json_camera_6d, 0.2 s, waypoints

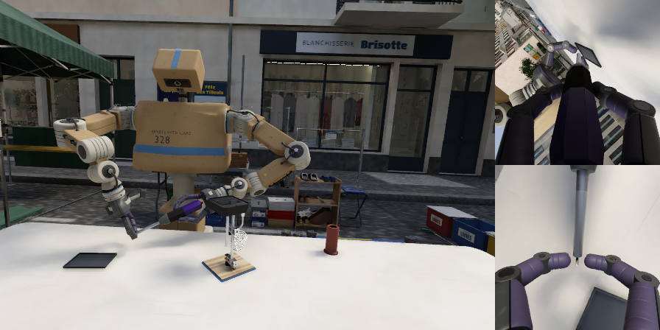R -370 234 829, 28 91 31, 41 18 -90, 14, tips 0 -16 130, 0 15 131. L -239 168 875, -87 33 -37, 46 83 -33, 27, tips 0 23 146, 0 -20 146. Base. Camera 409, 4 -99 -14
{"right": {"position": [-0.370, 0.234, 0.829], "rotation": [0.868, -0.380, 0.319, 0.408, 0.181, -0.895], "gripper": 0.014, "thumb": [0.000, -0.016, 0.130], "index": [0.000, 0.015, 0.131]}, "left": {"position": [-0.239, 0.168, 0.875], "rotation": [-0.202, 0.455, 0.867, 0.455, 0.828, -0.328], "gripper": 0.027, "thumb": [0.000, 0.023, 0.146], "index": [0.000, -0.020, 0.146]}, "base": [0.000, 0.000, 0.000]}

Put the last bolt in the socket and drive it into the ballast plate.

{"right": {"position": [-0.376, 0.223, 0.824], "rotation": [0.868, -0.380, 0.319, 0.407, 0.180, -0.895], "gripper": 0.015, "thumb": [0.000, -0.016, 0.130], "index": [0.000, 0.015, 0.130]}, "left": {"position": [-0.234, 0.166, 0.876], "rotation": [-0.203, 0.455, 0.867, 0.455, 0.828, -0.328], "gripper": 0.012, "thumb": [0.000, -0.003, 0.134], "index": [0.000, 0.015, 0.127]}, "base": [0.000, 0.000, 0.000]}
